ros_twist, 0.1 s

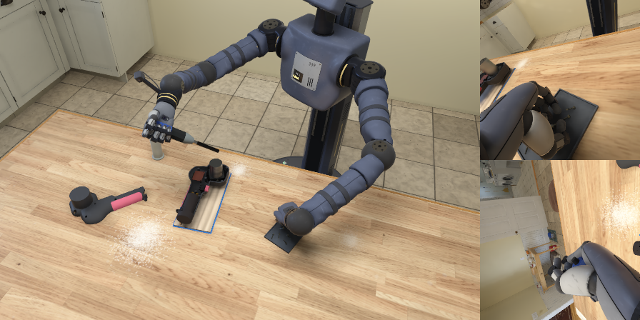R 795 24 367, 44 84 31, 66 -7 -74, 0, tips 36 65 102, 20 38 69, 6 37 69, -9 33 68, -22 30 67. L 528 330 15, -19 5 -98, 43 90 -4, 3, tips 18 -34 106, 18 -61 108, 6 -43 74, -10 -41 66, -21 -40 59. Base. Camera 1151 725 1016, -49 -52 -70, -73 69 0

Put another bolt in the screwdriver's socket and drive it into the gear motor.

right_twist: {linear: {x: 0.000, y: 0.000, z: 0.000}, angular: {x: 0.00, y: 0.00, z: 0.00}}
right_gripper: {position: 0.000}
right_thumb: {thumb_x: 0.000, thumb_y: 0.000, thumb_z: 0.000}
right_index: {index_x: 0.000, index_y: 0.000, index_z: 0.000}
right_middle: {middle_x: 0.000, middle_y: 0.000, middle_z: 0.000}
right_ring: {ring_x: 0.000, ring_y: 0.000, ring_z: 0.000}
right_little: {little_x: 0.000, little_y: 0.000, little_z: 0.000}
left_twist: {linear: {x: -0.010, y: -0.004, z: -0.050}, angular: {x: -0.05, y: -0.05, z: 0.13}}
left_gripper: {position: 0.003}
left_thumb: {thumb_x: 0.000, thumb_y: 0.000, thumb_z: 0.000}
left_index: {index_x: 0.000, index_y: 0.000, index_z: 0.000}
left_middle: {middle_x: 0.000, middle_y: 0.000, middle_z: 0.000}
left_ring: {ring_x: 0.000, ring_y: 0.000, ring_z: 0.000}
left_little: {little_x: 0.000, little_y: 0.000, little_z: 0.000}
cmd_vel: {linear: {x: 0.000, y: 0.000}, angular: {z: 0.00}}
